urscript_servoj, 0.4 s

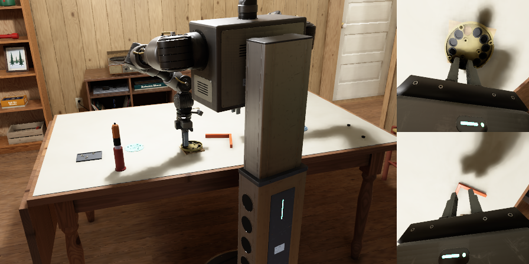R joints 93 30 -121 118 -63 -11 80, 427 -220 905, 0 0 -100, -100 -9 0, 26. L joints 81 2 -125 91 -55 -10 -101, 440 57 798, 0 0 -100, -98 18 0, 17. Torso joints 812. Base. Camera -957 743 1509, 81 -44 -39, -49 -87 -3
servoj([1.6282, 0.5162, -2.1078, 2.0593, -1.0954, -0.1860, 1.3970]) # right
rq_move(194) # right
servoj([1.4132, 0.0284, -2.1861, 1.5911, -0.9580, -0.1720, -1.7698]) # left
rq_move(215) # left
set_torso([0.812])
set_base([0.000, 0.000, 0.0000])

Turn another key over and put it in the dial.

servoj([1.4015, 0.0249, -2.1916, 1.5750, -0.9506, -0.1754, -1.7795]) # left
rq_move(228) # left
set_base([0.000, 0.000, 0.0002])
